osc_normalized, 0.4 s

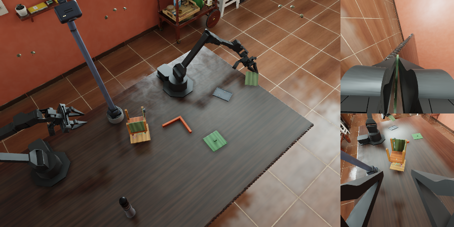R 136 -195 323, 20 75 -63, 97 -25 1, 50. L 352 930 49, 91 -5 -42, 37 -35 86, 2. Camera 941 -272 1317, -46 34 -82, 63 77 -3

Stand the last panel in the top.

[0.000, 0.000, 0.000, 0.000, 0.000, 0.000, -0.53, -0.009, -0.004, 0.200, -0.007, 0.002, -0.007, 1.00]
